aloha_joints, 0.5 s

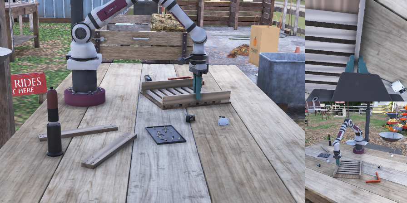R joints 5 49 87 -13 50 -39, 464 -40 42, 1 0 -100, 36 -93 0, 9. Camera 271 -1607 475, 1 96 -28, 100 0 2
[0.085, 0.849, 1.526, -0.231, 0.871, -0.689, 0.12]

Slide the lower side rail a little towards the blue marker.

[0.076, 0.782, 1.669, -0.224, 0.799, -0.607, 0.01]
